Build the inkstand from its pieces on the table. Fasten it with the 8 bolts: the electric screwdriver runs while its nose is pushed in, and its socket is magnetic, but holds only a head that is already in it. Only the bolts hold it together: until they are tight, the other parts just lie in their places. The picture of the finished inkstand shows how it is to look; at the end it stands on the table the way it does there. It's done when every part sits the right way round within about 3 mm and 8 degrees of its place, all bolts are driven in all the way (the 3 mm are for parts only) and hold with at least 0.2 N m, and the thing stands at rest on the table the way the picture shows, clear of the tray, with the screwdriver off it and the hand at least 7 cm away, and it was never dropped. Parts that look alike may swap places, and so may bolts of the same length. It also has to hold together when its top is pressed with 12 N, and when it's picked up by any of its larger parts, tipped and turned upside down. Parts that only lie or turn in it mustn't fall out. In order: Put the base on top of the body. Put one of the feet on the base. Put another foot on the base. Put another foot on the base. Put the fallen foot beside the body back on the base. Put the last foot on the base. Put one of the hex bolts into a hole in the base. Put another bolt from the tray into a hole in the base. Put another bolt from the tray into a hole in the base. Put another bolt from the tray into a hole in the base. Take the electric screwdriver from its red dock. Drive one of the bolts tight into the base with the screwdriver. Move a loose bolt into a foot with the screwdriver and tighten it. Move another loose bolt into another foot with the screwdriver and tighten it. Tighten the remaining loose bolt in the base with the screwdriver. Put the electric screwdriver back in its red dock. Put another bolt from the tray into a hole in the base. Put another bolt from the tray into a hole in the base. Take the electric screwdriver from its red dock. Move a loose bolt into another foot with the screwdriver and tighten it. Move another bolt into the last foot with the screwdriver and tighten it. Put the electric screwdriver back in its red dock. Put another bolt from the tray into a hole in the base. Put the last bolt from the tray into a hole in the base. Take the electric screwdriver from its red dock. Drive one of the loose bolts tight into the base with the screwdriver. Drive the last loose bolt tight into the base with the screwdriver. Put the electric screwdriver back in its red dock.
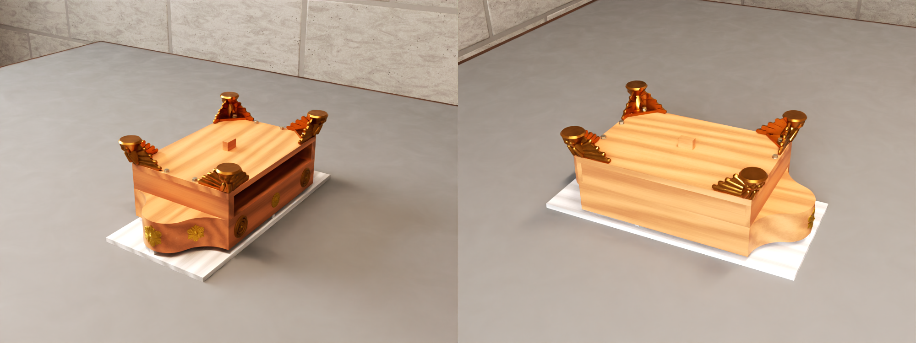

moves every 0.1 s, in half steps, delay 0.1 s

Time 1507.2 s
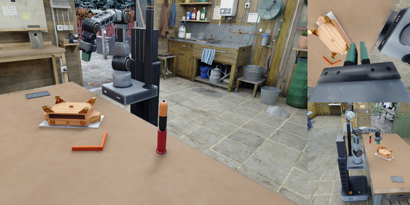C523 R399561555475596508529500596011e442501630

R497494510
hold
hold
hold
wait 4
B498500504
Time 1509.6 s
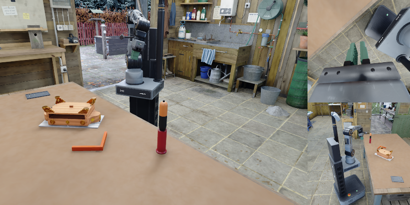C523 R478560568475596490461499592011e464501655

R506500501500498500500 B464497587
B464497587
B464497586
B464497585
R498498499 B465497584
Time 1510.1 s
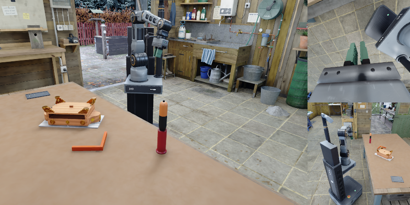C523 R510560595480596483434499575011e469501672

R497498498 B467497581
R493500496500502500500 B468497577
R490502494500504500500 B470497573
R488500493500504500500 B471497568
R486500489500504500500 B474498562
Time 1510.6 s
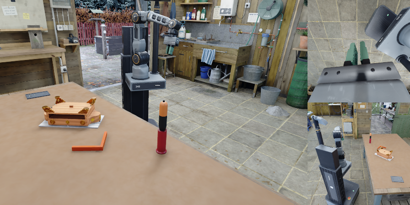C523 R529560626485596478416499554011e469501689

R486500489500504500500 B476498556
R485500486500506500500 B479498551
R488500486500506500500 B481498546
R486500485500506500500 B484498538
R485500482500506500500 B487499531
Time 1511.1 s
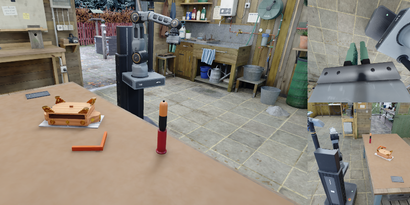C523 R534560646488596476409499541011e466501699

R484500484500506500500 B490499524
R485500482500506500500 B493499516
R485500482500506500500 B497499510
R485500482500506500500 B503499504
R488500486500506500500 B512499502
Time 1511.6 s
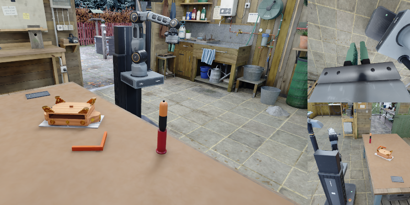C523 R532560649489596476409500541011e464502703

R492500490 B523499503
B535499506
R503502499 B546500509
B555500509
R504502500 B561500507
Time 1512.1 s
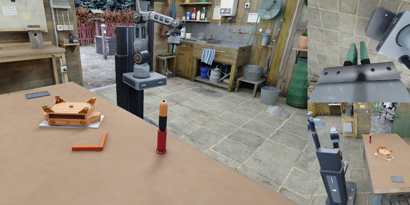C523 R539560633488596476410500543011e475502687

B566501506
B569501507
B569501506
B567501504
R498498499 B563501504
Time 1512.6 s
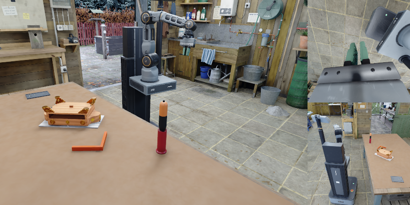C523 R559560605488596476410500543011e494502658

B556501503
R498500499500502500500 B547501502
R497498501 B537501501
B526501501
R497500501 B513501500
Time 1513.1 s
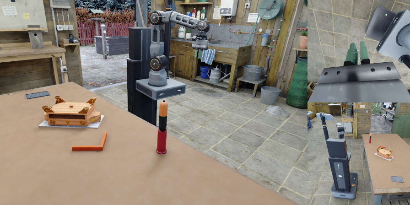C523 R573560584488596476410499543011e507501639

R495500501
R496498500
R498498496500502500500
R499500497
hold
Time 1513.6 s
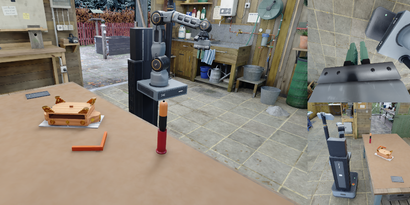C523 R574560583488596476410499543011e508501638

hold
R502500501
hold
hold
R500500500500498500500
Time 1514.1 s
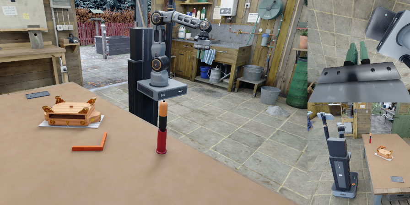C523 R574560583488596476410499544011e508501638

R500500500500500500500 B500500500
hold
hold
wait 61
B501500498
R498500496 B502500493
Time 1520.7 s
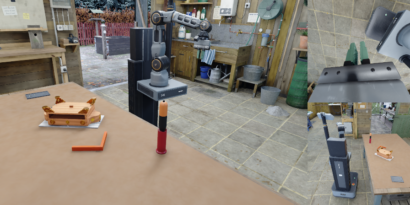C523 R574560583488596476410499544011e508501638

R493500491500504500500 B505500485
R487500487500506500500 B507500476
R483500482500508500500 B510500468
R483500482500508500500 B512500461
R483500482500506500500 B514499454
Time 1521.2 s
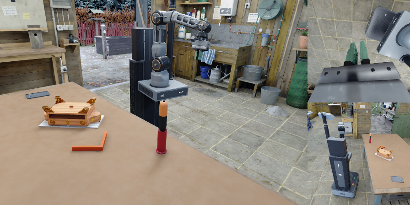C523 R566560570485596478417500556011e509502635

R483500485500506500500 B516499448
R481500489500506500500 B519499442
R483500490500506500500 B521499437
R485500491500506500500 B522499430
R485500491500506500500 B523498426
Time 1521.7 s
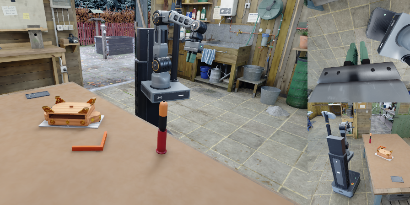C523 R548560548480596483435500576011e511502626

R485500493500506500500 B525498422
R487500494 B526498419
R489500498500502500500 B527498417
R489500498500502500500 B527498414
R492500498500504500500 B528498413
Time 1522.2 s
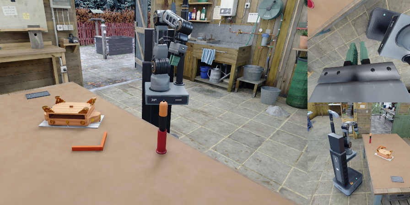C523 R520560527476597491463499593011e510502613

R494500499 B528497411
R496500500 B528497412
B528497413
B528498416
R503500499 B527498418
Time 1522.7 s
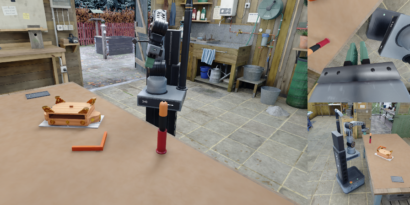C523 R486560514474597499495499600011e505502599

R504498500500498500500 B526498420
R505500499 B525498422
R507500497500498500500 B524498426
R509500496500496500500 B522498431
R510500495 B520498436
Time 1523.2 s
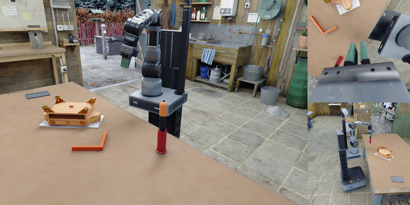C523 R457560512475597506521499598011e497502589

R512500496500496500500 B518498443
R514500492500494500500 B517498449
R517500491500494500500 B515499456
R518498490500494500500 B512499462
R518500490500494500500 B510499469
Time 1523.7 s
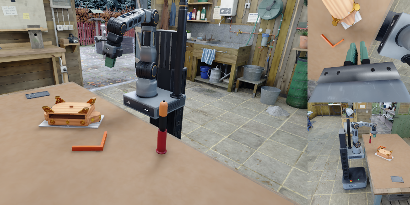C523 R441560512476596509533499594011e490502584

R516500489500494500500 B508499476
R515500486500494500500 B505499484
R518500485500492500500 B502499492
R521498489500492500500
R516500489500494500500
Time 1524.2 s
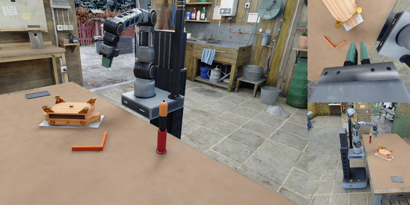C523 R440560510475596509532499595011e488501582

R510500492
R505500496500498500500
R503500499
hold
hold
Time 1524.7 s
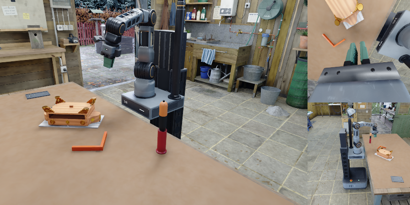C523 R442560509475596509531499595011e488501582

hold
hold
R501500498
R500500500 B500500500
hold
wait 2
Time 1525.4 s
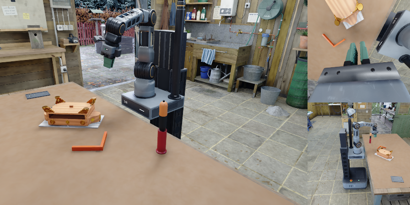C523 R442560509475596509531499595011e488501582

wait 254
R500500500500500500505
R505500496
R511502490498502499500
R521504477499504497500
R533504464498504496505
R548504447496506495500
R561506437497508493505
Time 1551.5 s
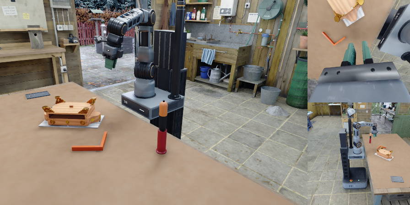C523 R447560504477597508533500594021e486501578

R572508427498510492500
R577510423495510492505
R581510420493512491500
R581510420496512491506
R581510420496510491500
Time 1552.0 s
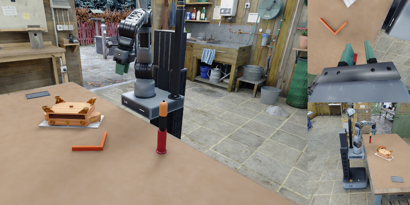C523 R467562484484598507542501591035e484503563

R581510420495510492505
R580508422493510491500
R579510419495510490505
R579510419495512490500
R579510419495512492505
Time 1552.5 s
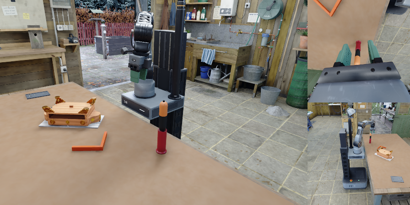C523 R487565464491600505550500587047e488509544

R577510423495510492500
R575514426495510492503
R564518436495508492500
R552524449497506493500
R535526465496504495500
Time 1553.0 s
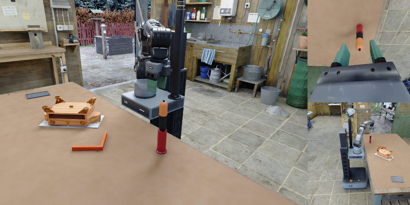C523 R506569446497600502557500582055e494520528

R522526478497504498500
R511520490
R504514498
R500508500
R500504500
